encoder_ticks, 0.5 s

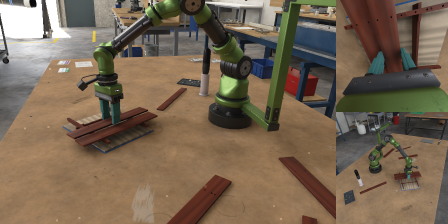R joints -22 40 -30 94 9 64 110, 455 11 52, -2 4 -100, 56 -82 -5, 47. Camera 472 911 459, -22 -89 -40, -97 23 2
1798,2503,1704,3119,2151,2774,3295,47

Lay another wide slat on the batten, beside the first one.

1798,2508,1707,3122,2159,2763,3296,38
